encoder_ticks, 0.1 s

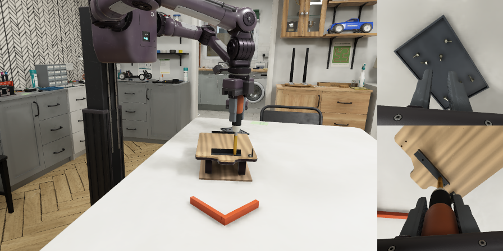R joints 96 41 -110 81 -75 7 155, 548 -263 211, -1 -1 -100, 43 90 -1, 34. L joints 83 46 -121 82 -54 0 -147, 490 308 58, 0 0 -100, -100 6 0, 20. Torso joints 808. Base. Camera 633 -1108 395, -27 93 -25, 96 28 1
3144,2515,794,2967,1193,2131,3814,34,2992,2573,676,2976,1435,2046,378,20,808,0,0,2048

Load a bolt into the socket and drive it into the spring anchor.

3148,2518,795,2971,1190,2131,3812,0,2993,2575,675,2979,1435,2045,378,20,808,0,0,2048
